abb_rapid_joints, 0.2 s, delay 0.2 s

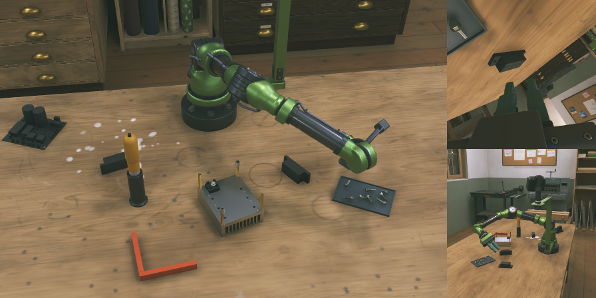R joints -7 70 53 62 -39 115 52, 306 338 98, -80 22 -55, -48 -78 39, 18. Camera 1372 -139 1070, -74 10 -66, 13 99 0
MoveAbsJ [-6.9,69.9,53.0,61.7,-39.1,115.3,52.3], vmax, fine, tool0;
g_MoveTo 18.1;

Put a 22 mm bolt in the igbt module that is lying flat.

MoveAbsJ [1.3,75.0,58.5,63.0,-34.5,103.4,46.7], vmax, fine, tool0;
